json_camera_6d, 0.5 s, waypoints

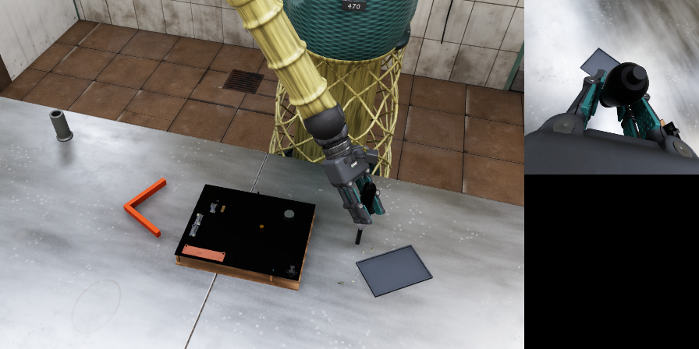R 232 82 1111, 44 87 23, -75 50 -44, 29. Base. Camera 1762, 0 -69 -73
{"arm": {"position": [0.232, 0.082, 1.111], "rotation": [0.492, -0.023, -0.870, -0.750, 0.496, -0.438], "gripper": 0.029}, "base": [0.000, 0.000, 0.000]}

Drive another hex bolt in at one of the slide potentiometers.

{"arm": {"position": [0.233, 0.081, 1.110], "rotation": [0.534, -0.050, -0.844, -0.699, 0.534, -0.475], "gripper": 0.000}, "base": [0.000, 0.000, 0.000]}
